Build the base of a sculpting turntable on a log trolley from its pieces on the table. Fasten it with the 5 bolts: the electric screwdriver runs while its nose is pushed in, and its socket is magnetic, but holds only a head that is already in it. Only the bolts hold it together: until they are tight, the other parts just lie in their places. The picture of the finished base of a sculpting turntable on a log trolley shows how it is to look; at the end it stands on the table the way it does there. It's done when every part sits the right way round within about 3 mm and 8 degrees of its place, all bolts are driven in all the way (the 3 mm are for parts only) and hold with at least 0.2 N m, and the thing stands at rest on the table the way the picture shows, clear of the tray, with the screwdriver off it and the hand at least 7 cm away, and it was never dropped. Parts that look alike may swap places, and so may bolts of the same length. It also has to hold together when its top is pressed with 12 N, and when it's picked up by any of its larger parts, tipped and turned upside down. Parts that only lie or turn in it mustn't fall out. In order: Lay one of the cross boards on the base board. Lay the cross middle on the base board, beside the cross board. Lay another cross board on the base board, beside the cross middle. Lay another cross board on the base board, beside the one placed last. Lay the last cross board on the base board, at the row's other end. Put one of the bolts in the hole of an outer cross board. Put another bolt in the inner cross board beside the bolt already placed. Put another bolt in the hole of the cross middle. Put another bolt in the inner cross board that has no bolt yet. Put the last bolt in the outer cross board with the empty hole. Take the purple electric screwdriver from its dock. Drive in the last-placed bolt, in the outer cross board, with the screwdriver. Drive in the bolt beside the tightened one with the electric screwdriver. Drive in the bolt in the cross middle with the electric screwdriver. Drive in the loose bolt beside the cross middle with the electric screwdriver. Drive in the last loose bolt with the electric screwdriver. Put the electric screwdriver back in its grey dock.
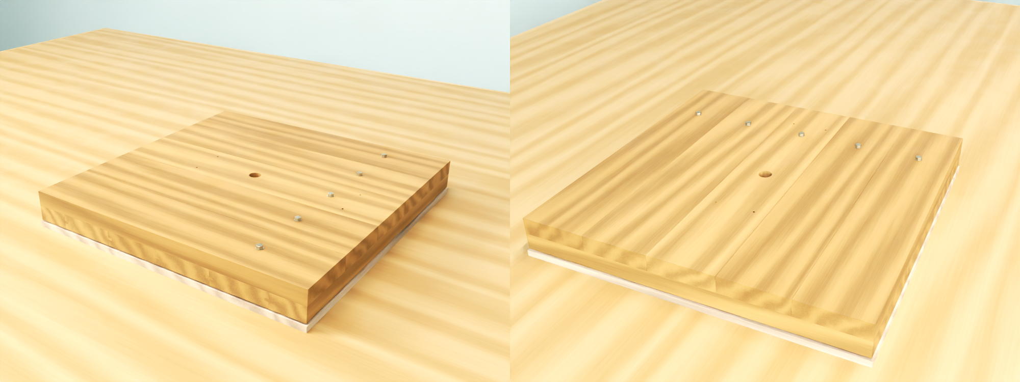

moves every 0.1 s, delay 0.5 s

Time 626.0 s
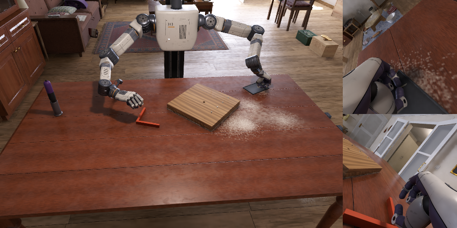C539 R458698507557578475571438467004t518533606i518561608m507544574r490540566l479539560e402669604 L654717587500600500401500487000t518461604i519445605m506457571r490459563l479461557e650652662

Lt500499500i500501500m500499498l500499499
L500502500t500500501i500500501m500499501r500499500
Lt500498499i500502499
L500501500t500497499i500503499m500499500r500499500
Lt500499499i500502499m499500500
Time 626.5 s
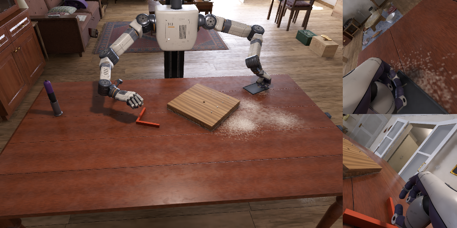C539 R457697507557578475571438467004t518533606i518561608m507544574r490540566l479539560e402669604 L654717587500600500401500487000t518460605i519446606m507457566r491459559l479460554e650652662

Lt500497499i500503499
hold
Lt501496498i501504498m501500499
Lt501495498i501505498r500500499l500499499
L500501500m500499498r500499498
